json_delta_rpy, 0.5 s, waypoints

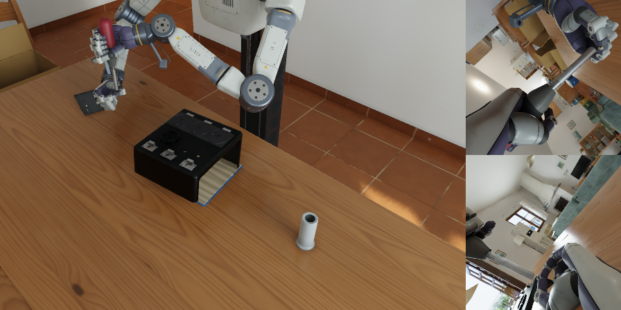R 544 -54 921, -2 98 18, 100 2 0, 0, tips 19 39 106, 20 51 108, 7 45 63, -10 43 56, -22 42 51. L 596 -65 1080, 100 -2 -5, 3 98 20, 0, tips 37 -59 106, 19 -34 73, 5 -34 73, -9 -29 71, -21 -27 70. Base. Camera 1078 919 1611, -55 -50 -66, -67 74 0

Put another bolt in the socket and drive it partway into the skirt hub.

{"right": {"position": {"x": -2.8, "y": 0.1, "z": 0.0}, "rotation": {"roll": -0.2, "pitch": -0.4, "yaw": 7.4}, "thumb": {"thumb_x": -0.3, "thumb_y": 4.0, "thumb_z": -2.6}, "index": {"index_x": 0.4, "index_y": -2.9, "index_z": -2.1}, "middle": {"middle_x": 0.0, "middle_y": 0.0, "middle_z": -0.1}, "ring": {"ring_x": -0.1, "ring_y": 0.2, "ring_z": -0.1}, "little": {"little_x": 0.3, "little_y": 0.0, "little_z": -0.1}}, "left": {"position": {"x": -0.4, "y": -8.5, "z": 2.0}, "rotation": {"roll": -0.2, "pitch": 0.3, "yaw": -7.1}, "thumb": {"thumb_x": -1.5, "thumb_y": -11.3, "thumb_z": -6.5}, "index": {"index_x": 1.4, "index_y": -10.0, "index_z": -16.0}, "middle": {"middle_x": 0.8, "middle_y": -8.3, "middle_z": -22.9}, "ring": {"ring_x": -1.8, "ring_y": -12.1, "ring_z": -24.9}, "little": {"little_x": -1.2, "little_y": -13.4, "little_z": -25.1}}, "base": {"forward": 0.0, "left": 0.2, "turn_left": 0.0}}
